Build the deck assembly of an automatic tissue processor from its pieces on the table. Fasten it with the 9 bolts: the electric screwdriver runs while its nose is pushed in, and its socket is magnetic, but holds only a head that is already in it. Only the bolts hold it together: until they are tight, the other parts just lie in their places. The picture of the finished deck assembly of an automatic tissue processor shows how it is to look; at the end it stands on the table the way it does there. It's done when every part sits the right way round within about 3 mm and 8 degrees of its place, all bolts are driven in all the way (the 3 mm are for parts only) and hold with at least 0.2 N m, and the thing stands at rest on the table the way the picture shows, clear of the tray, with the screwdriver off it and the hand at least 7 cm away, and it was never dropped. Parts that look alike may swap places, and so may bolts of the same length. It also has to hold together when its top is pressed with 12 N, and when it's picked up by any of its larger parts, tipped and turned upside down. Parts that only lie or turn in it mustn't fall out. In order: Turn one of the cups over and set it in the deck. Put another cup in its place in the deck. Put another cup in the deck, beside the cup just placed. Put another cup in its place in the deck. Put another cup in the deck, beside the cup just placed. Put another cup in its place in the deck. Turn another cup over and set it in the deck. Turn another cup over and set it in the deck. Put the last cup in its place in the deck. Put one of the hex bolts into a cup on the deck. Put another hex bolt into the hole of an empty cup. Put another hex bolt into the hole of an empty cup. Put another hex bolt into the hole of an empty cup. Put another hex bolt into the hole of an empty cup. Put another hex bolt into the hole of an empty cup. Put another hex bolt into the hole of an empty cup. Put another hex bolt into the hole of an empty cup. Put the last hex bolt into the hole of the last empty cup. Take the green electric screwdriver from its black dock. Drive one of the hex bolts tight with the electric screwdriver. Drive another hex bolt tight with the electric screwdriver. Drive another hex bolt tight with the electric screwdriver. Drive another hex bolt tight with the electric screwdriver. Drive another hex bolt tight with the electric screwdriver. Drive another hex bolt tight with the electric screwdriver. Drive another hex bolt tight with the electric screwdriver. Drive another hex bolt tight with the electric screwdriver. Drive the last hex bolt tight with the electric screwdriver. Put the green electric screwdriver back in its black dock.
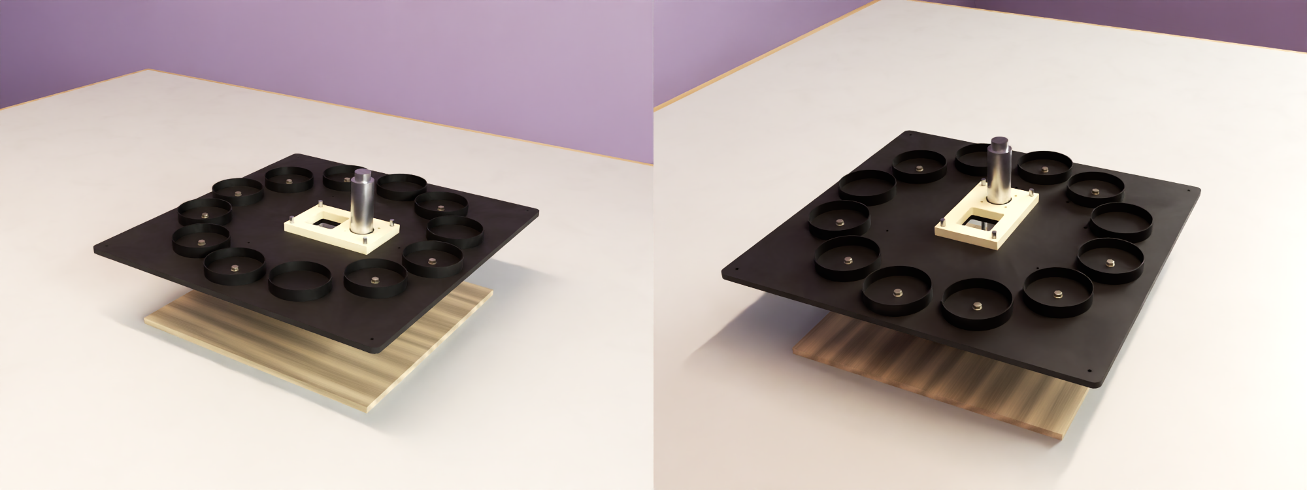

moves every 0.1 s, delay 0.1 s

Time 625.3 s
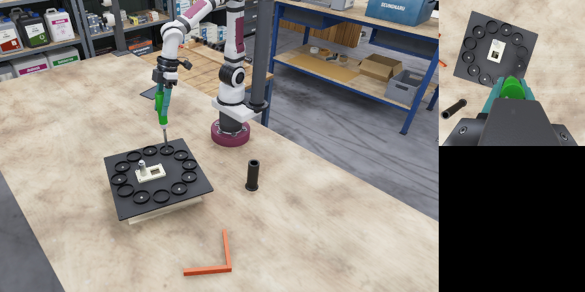C537 R453637475478596480437502578034

R501490499500499500500
R502488497500496499500
R504487493501493498500
R505490489502489496500
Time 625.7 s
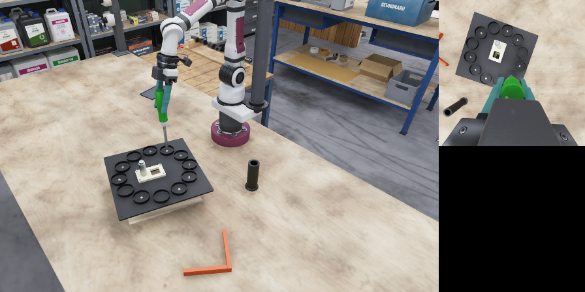C537 R454633474479596480435502576034

R507495487503486495500
R508498485503484495500
R508500484502484495500
R508502485502484494500
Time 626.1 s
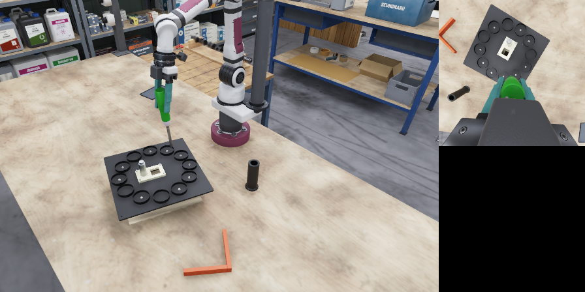C537 R457631469490598481422504562034

R509503485503484494500
R507506487502486495500
R505510490501489496500
R504510494501493498500
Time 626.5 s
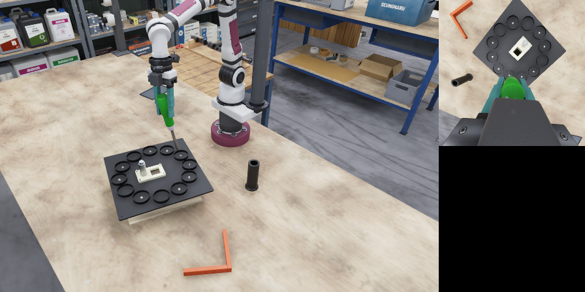C537 R460633463502599484410509542034

R502507497
R501504499
R500501500500500499500
hold
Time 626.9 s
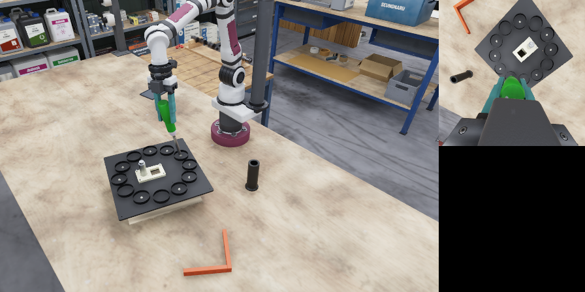C537 R461636461505599485408510537034

hold
hold
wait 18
R499500501
R499501502
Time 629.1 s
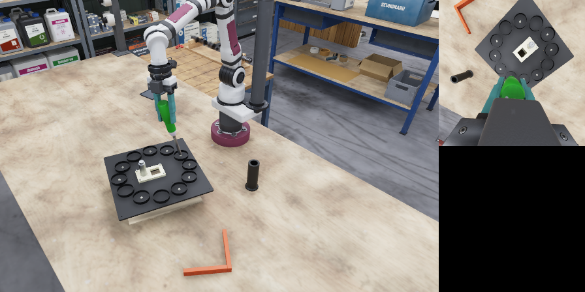C537 R461636461506599485408511537034

R500502501
hold
R500501501
R500502501
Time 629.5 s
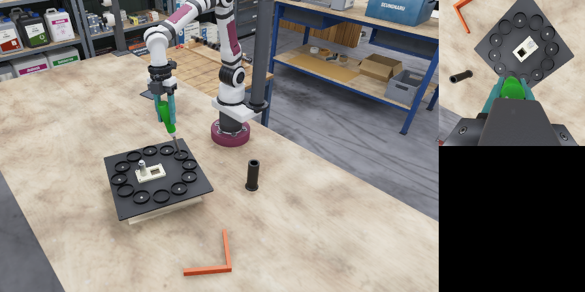C537 R461637461506599485408511537034

R501502500
R501502500
hold
R501501501
